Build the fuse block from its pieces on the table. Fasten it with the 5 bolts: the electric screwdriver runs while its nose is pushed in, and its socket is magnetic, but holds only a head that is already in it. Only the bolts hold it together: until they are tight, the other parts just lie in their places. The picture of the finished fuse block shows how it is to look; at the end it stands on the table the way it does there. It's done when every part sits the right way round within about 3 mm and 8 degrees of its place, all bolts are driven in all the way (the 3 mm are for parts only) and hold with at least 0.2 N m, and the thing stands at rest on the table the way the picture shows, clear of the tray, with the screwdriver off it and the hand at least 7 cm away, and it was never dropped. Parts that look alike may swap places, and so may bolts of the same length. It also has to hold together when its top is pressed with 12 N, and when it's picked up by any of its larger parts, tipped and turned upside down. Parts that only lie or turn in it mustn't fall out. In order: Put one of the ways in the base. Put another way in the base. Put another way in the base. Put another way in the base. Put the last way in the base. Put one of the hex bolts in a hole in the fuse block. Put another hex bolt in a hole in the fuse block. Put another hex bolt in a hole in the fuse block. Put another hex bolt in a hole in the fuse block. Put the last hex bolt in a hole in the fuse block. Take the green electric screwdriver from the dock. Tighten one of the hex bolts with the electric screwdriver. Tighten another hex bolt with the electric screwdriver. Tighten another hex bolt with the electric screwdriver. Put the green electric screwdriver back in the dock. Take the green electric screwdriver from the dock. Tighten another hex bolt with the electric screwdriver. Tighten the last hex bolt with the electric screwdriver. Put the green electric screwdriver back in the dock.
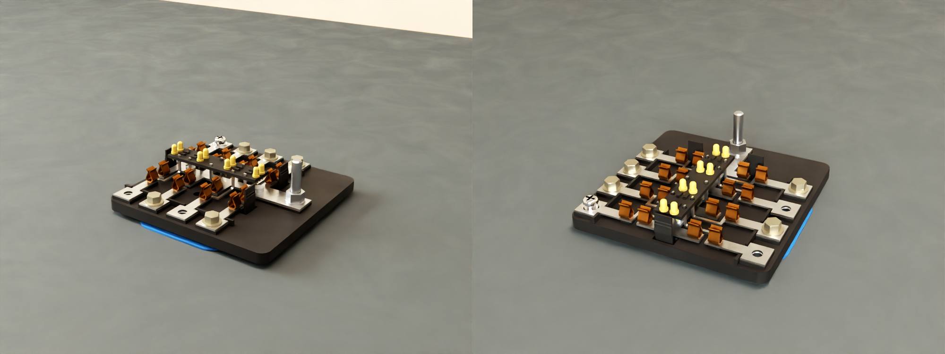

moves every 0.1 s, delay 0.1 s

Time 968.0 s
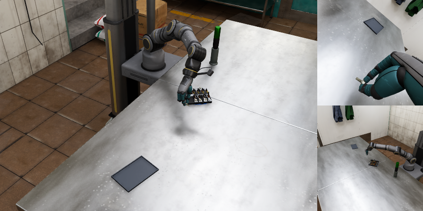C538 R529720538511599495431504427000t513529604i513547606m506537560e522682638

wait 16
R501498504501499503500
R503496509503497506500
R505496516505494511500
R507497521507492515500
R508498524508491518500
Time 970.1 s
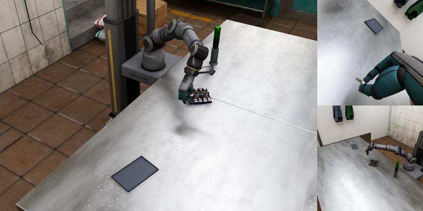C538 R530719542501600500435500424000t513529604i513547606m506537560e524681641

R509499524508490519500
R508500524507488519500
R508500524507487518500
R508500524507486517500
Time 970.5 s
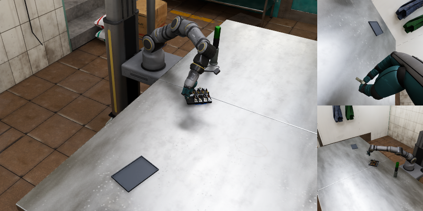C538 R532719550482598506444495417000t513529604i513547606m506537560e527680644

R508500523506485517500
R508501522506485517500
R508501521505484517500
R507502521505484517500
